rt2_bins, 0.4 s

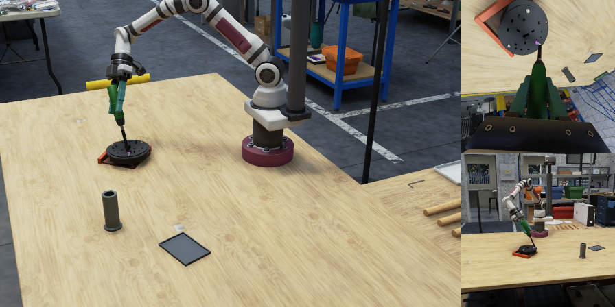R 452 -160 940, 32 52 -79, -40 83 39, 30. Camera 764 1471 1605, -35 -82 -45, -92 40 -1

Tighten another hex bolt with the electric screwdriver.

0 128 128 128 128 128 128 254
